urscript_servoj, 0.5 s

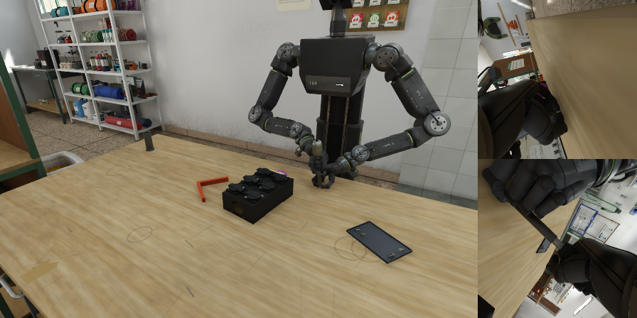R joints 27 18 -67 101 0 -31 -47, 481 107 107, 92 17 -36, -22 97 -11, 0, tips 30 53 86, 17 30 59, 5 26 63, -7 23 59, -18 23 58. L joints -2 42 -49 109 -17 -13 -24, 409 103 4, 85 1 -53, -2 100 0, 0, tips 15 -31 90, 16 -48 91, 5 -38 53, -8 -36 47, -18 -35 43. Torso joints 752. Base. Camera 1338 426 577, -72 -55 -42, -59 81 -5
servoj([0.4757, 0.3119, -1.1679, 1.7692, -0.0035, -0.5408, -0.8257]) # right
rq_move(255) # right
set_thumb([0.030, 0.053, 0.086]) # right
set_index([0.017, 0.030, 0.059]) # right
set_middle([0.005, 0.026, 0.063]) # right
set_ring([-0.007, 0.023, 0.059]) # right
set_little([-0.018, 0.023, 0.058]) # right
servoj([-0.0417, 0.7413, -0.8506, 1.9075, -0.2995, -0.2340, -0.4119]) # left
rq_move(255) # left
set_thumb([0.015, -0.031, 0.090]) # left
set_index([0.016, -0.048, 0.091]) # left
set_middle([0.005, -0.038, 0.053]) # left
set_ring([-0.008, -0.036, 0.047]) # left
set_little([-0.018, -0.035, 0.043]) # left
set_torso([0.752])
set_base([0.000, 0.000, 0.0000])

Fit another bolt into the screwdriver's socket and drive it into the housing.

servoj([0.5456, 0.3173, -1.1678, 1.8055, 0.0618, -0.5988, -0.8299]) # right
set_thumb([0.029, 0.055, 0.085]) # right
set_index([0.016, 0.038, 0.048]) # right
set_middle([0.005, 0.038, 0.046]) # right
set_ring([-0.009, 0.038, 0.045]) # right
set_little([-0.019, 0.034, 0.036]) # right
servoj([-0.0515, 0.7689, -0.8496, 1.9635, -0.2919, -0.2660, -0.4096]) # left
rq_move(242) # left
set_thumb([0.015, -0.028, 0.090]) # left
set_index([0.016, -0.050, 0.091]) # left
set_middle([0.005, -0.038, 0.052]) # left
set_ring([-0.008, -0.036, 0.048]) # left
set_little([-0.018, -0.035, 0.044]) # left
